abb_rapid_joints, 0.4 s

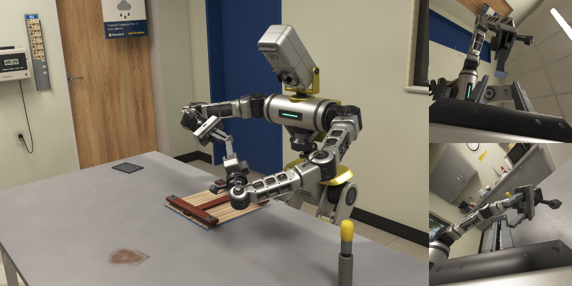R joints 81 50 -76 104 -31 42 -34, 441 -16 1092, -1 98 -19, 87 -9 -49, 6. L joints 73 20 -86 49 15 102 10, 467 33 1070, -53 -71 46, 50 17 85, 50. Torso joints 368. Base. Camera 1451 1092 1529, -62 -73 -29, -75 66 -5
T_ROB_R: MoveAbsJ [80.5,49.7,-75.8,103.9,-30.9,41.7,-34.3], vmax, fine, tool0;
T_ROB_R: g_MoveTo 5.7;
T_ROB_L: MoveAbsJ [72.9,19.8,-86.0,49.1,14.7,101.9,9.7], vmax, fine, tool0;
T_ROB_L: g_MoveTo 49.9;
Set_torso [368.1];
Set_base [0.0,0.0,0.0];

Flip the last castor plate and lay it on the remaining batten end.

T_ROB_R: MoveAbsJ [81.2,50.5,-76.5,107.4,-38.7,42.4,-41.6], vmax, fine, tool0;
T_ROB_R: g_MoveTo 0.0;
T_ROB_L: MoveAbsJ [72.6,18.8,-85.8,45.8,14.6,104.3,10.3], vmax, fine, tool0;
Set_base [-0.1,0.0,0.0];
